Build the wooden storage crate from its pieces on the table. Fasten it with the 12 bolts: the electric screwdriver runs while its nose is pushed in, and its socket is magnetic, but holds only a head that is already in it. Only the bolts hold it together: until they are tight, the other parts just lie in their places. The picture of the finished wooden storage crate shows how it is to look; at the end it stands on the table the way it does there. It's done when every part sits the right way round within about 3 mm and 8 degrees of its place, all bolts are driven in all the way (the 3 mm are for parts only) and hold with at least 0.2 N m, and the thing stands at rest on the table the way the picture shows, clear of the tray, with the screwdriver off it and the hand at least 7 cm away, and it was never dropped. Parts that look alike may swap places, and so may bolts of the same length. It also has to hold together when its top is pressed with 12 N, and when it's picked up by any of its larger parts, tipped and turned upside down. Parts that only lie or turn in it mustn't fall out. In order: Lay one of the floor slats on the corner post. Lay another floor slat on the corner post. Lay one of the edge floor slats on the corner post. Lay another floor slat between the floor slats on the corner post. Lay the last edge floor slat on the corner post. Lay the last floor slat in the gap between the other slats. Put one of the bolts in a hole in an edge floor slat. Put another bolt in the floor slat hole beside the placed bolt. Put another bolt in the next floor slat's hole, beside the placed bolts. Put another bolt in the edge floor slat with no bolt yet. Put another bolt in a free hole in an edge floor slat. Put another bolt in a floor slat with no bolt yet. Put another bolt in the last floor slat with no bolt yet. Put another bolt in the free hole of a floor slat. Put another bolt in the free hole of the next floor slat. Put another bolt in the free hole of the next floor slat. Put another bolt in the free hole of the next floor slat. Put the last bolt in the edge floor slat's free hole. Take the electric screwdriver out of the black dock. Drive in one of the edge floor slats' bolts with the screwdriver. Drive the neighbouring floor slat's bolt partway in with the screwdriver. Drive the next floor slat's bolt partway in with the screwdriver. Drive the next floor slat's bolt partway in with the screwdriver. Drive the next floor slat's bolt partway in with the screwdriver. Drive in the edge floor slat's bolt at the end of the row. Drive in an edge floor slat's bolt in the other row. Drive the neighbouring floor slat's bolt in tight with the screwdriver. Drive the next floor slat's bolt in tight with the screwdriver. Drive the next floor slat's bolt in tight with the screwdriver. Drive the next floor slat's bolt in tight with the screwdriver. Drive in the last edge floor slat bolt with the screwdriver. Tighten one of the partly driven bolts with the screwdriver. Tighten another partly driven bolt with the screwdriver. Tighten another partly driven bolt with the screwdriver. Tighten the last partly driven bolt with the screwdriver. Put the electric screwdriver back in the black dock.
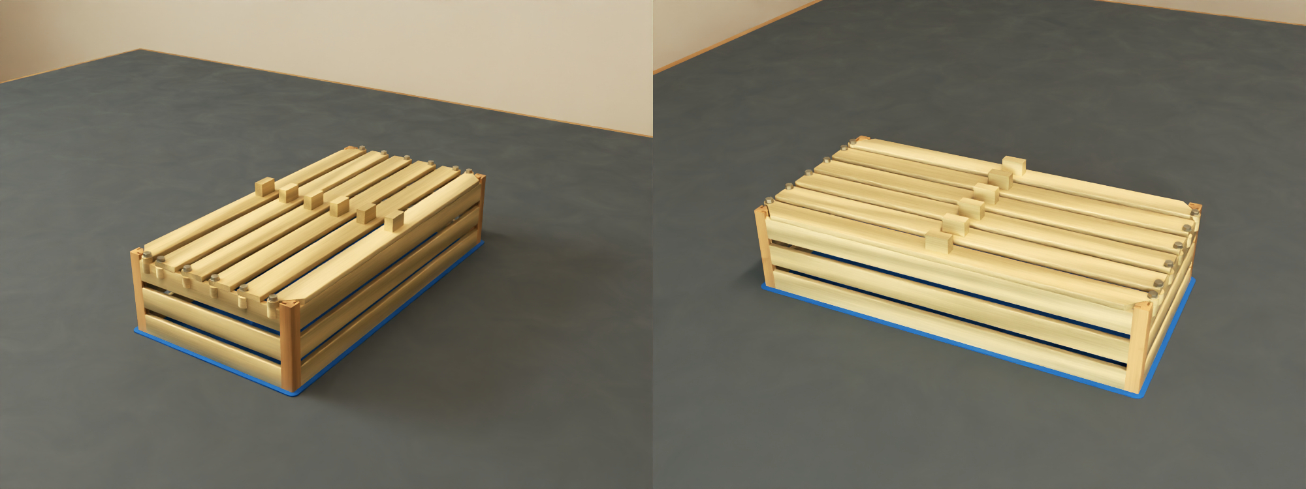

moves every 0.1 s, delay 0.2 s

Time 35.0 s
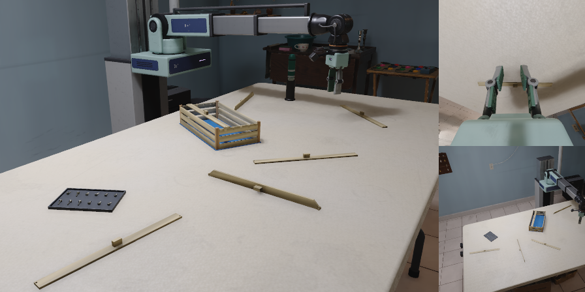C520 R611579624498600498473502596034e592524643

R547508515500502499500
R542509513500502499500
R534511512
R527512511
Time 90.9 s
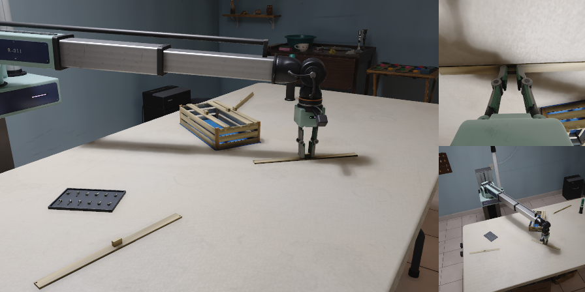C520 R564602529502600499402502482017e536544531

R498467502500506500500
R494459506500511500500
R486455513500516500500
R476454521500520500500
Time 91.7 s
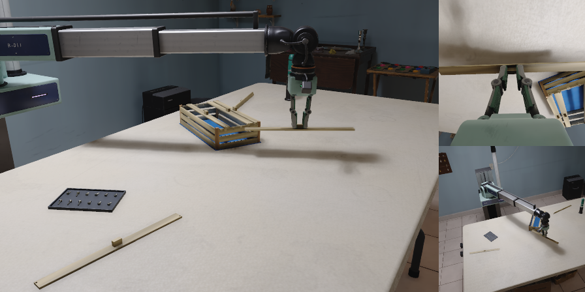C520 R556578536502600498400502509017e526523540

R452486540501523500500
R451490541501523500500
R451494541501522500500
R452496541501522500500
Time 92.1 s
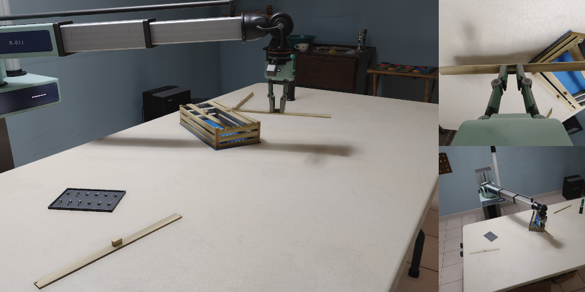C520 R541572548502600498407502536017e509518552

R452497543500523500500
R452498543500523500500
R452500542500522500500
R454502540501522500500
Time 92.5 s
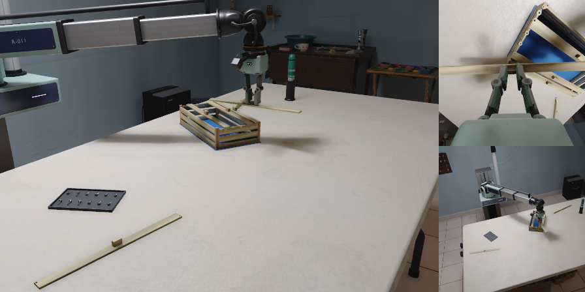C520 R524571562501600498420502559017e492517565

R457504538501521500500
R461506535501519501500
R466508532500517501500
R471512527500515500500
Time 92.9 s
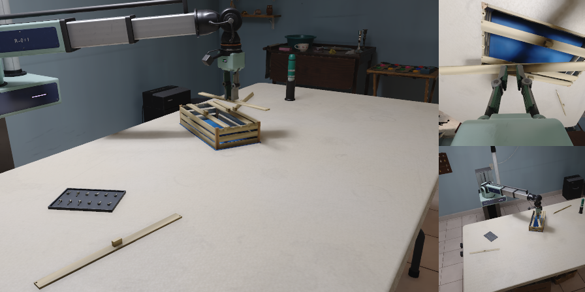C520 R508571575501600498437502578017e477518577

R477516521500512500500
R484519513501510500500
R491520507501507500500
R496517503
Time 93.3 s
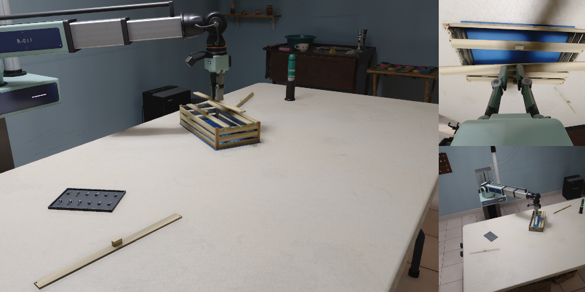C520 R498576583501600498452502587017e469522584

R499511502
R500506501
hold
hold
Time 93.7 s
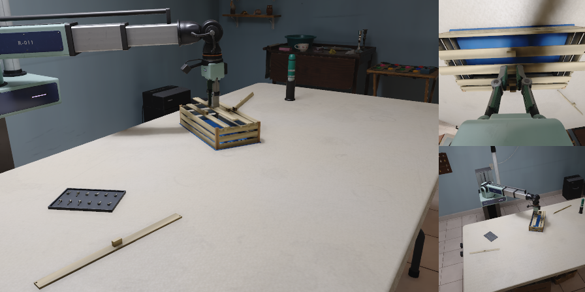C520 R496581585501600499456502590017e468526584

hold
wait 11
R500502500
R500505500
R500506500
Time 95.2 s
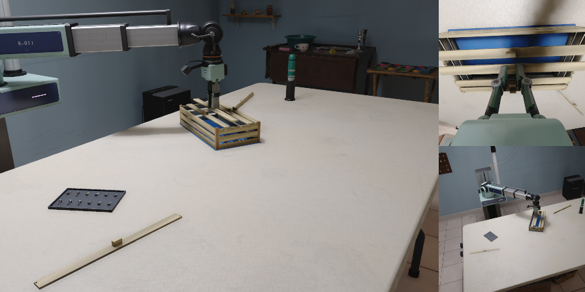C520 R497582585501600499456502590017e468527584

R500507500
R500506500
R500505499
R501504499
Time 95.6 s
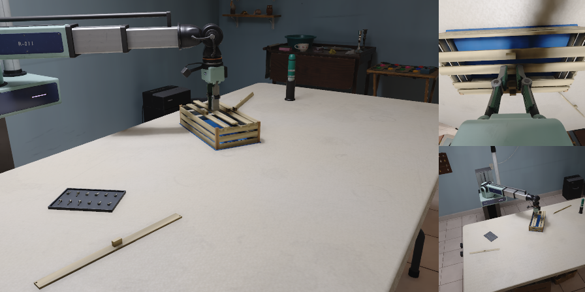C520 R496584585501600499456502590017e468529584

R501503499
R501503500
R500502500
hold
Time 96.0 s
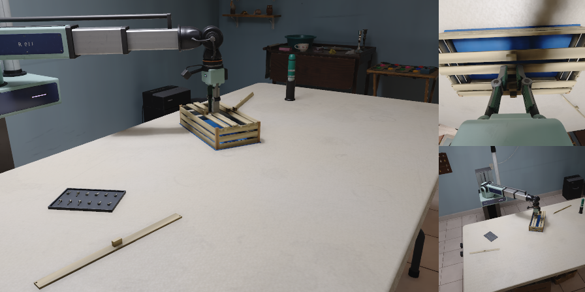C520 R497585584501600499456502590017e468530584

R499501501
hold
hold
R500500500500500501500
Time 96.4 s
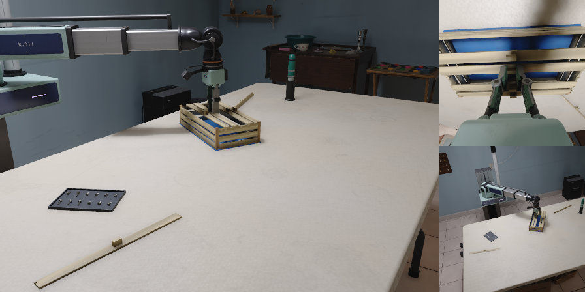C520 R497586585501600498456502590017e468530584

hold
hold
hold
hold
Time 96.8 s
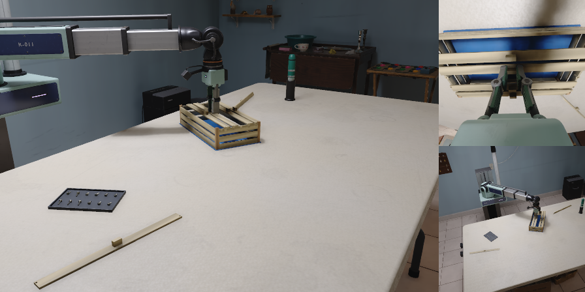C520 R497585585500600498456502590017e468530584

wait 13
R500500500500500500515
hold
hold
hold
hold
hold
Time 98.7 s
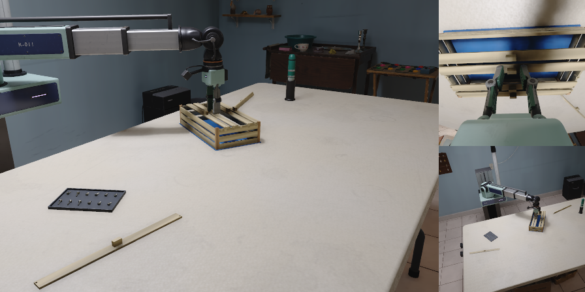C520 R497585585500600498456502590032e468530584

R500498500
R500493500
R500486502500501499500
R501477505501502498500
R502472513502505495505
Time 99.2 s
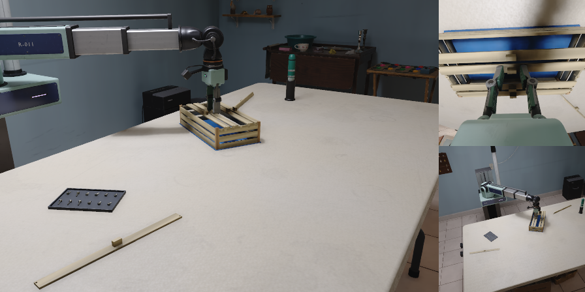C520 R497584585500600498456502590032e468528585

R504472527503508493500
R507477542504510491500
R510485555504512489496
R511494562504513488500
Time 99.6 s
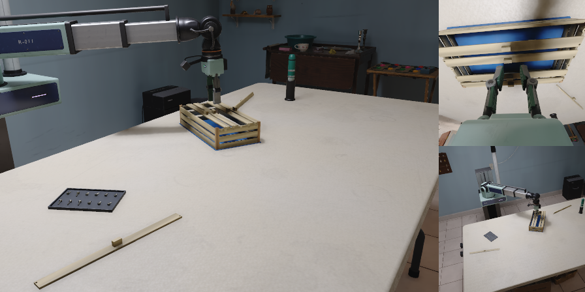C520 R497575590506600500462502592037e465521590

R511500565504513487500
R512504565504513487500
R512507564503513487500
R511508565502513487500
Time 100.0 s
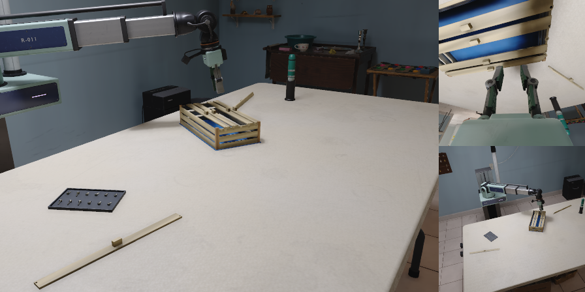C520 R501573611520598502477502597034e461521608

R510509565502513487500
R509509565502513486500
R510510563501513487500
R510510563500513487500
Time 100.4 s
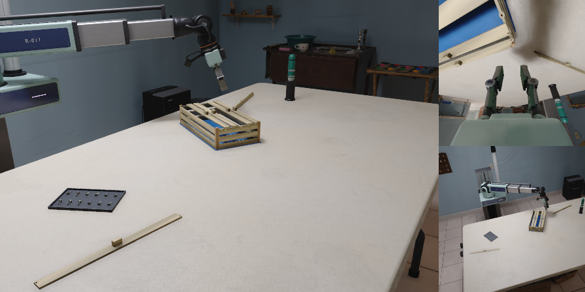C520 R504575633535594500493503600034e458526628

R512511562500513487500
R512511562500513487500
R512512561499513487500
R512513559498512488500
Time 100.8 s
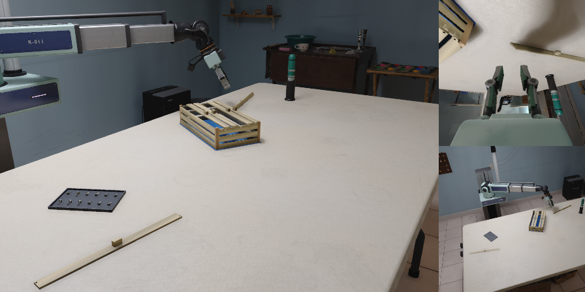C520 R507579654548587494509502600034e455532651

R512513556498511489500
R511513550498510490500
R510514543498509491500
R509514536498507492500
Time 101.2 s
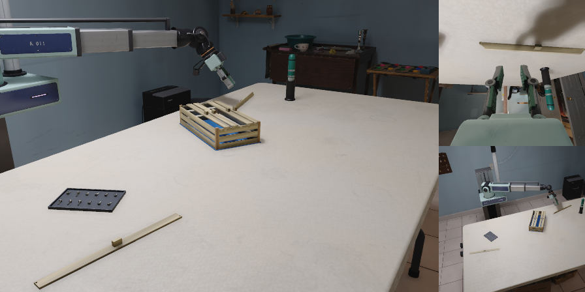C520 R510583674558580484523502597034e456540673

R508514527499506494500
R507513519499505495500
R506511511
R505509505499502498500
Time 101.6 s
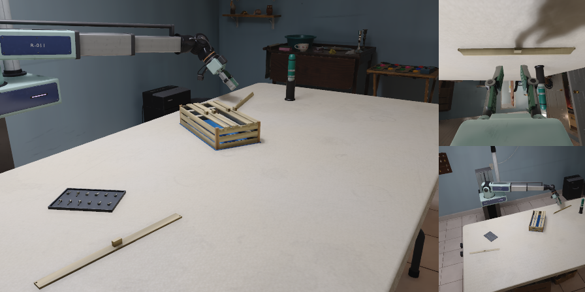C520 R513588686563574477532502595034e457547686

hold
hold
hold
hold
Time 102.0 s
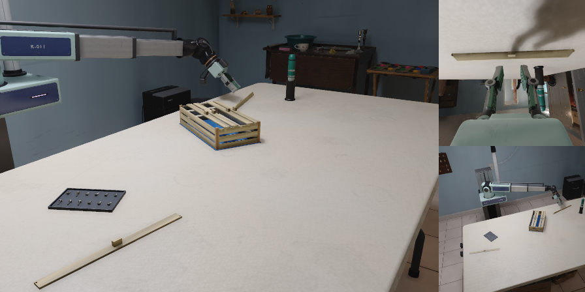C520 R515591688565572475534502594034e458550688

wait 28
R499502501
R499505501
R499509501
R499512500
R500514500
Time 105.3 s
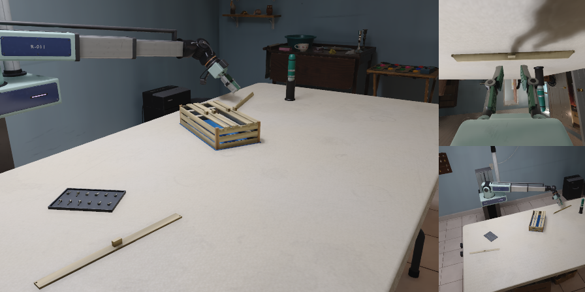C520 R514592688565572475534502594034e458551689

R501513499
R503512499
R504510498
R506509498
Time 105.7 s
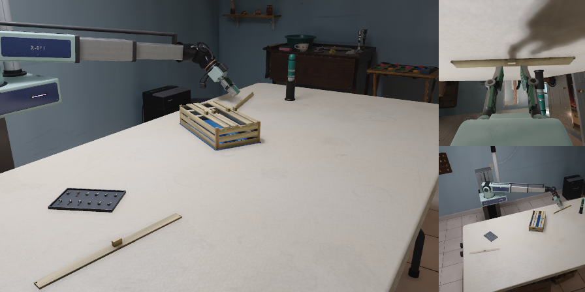C520 R514596688565572475534502594034e458555689

R507508497
R507508497
R507507497
R506506498
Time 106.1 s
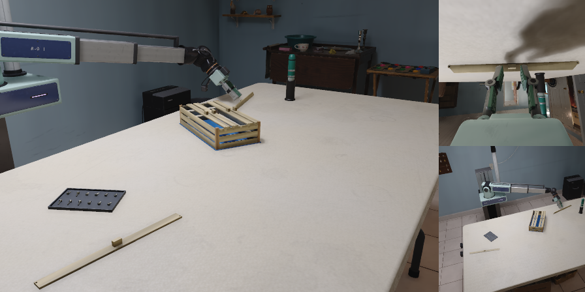C520 R516600687564572475534502594034e460558688

R505504498
R504503499
R503502499
R502502499501500500475
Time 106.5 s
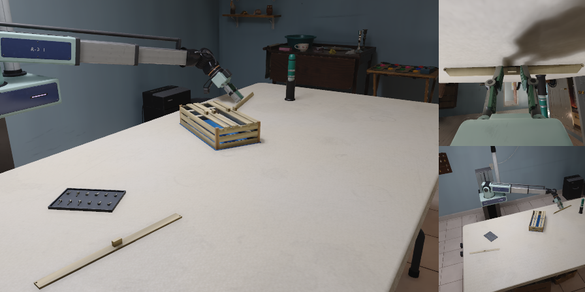C520 R518602686565572475534502594034e462559687

hold
hold
hold
hold
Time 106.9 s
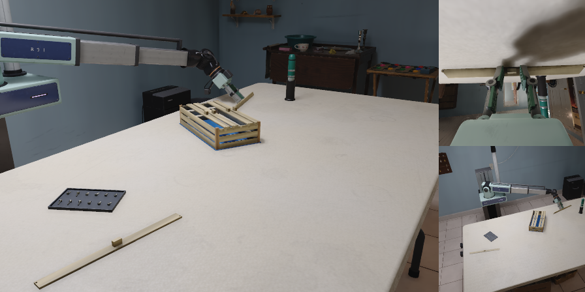C520 R519602686565572475534501594017e462560687

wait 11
R500499500
R500494500
R500488500
R499480500500502501500
R499474499501504502500
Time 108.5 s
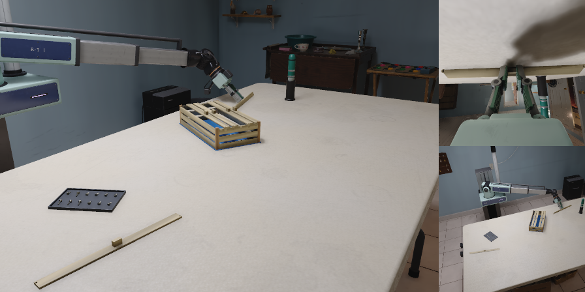C520 R519601686565572475534501594017e462558687

R498471496502509505500
R496471492503513508500
R495472485505517510500
R493475479506519512500
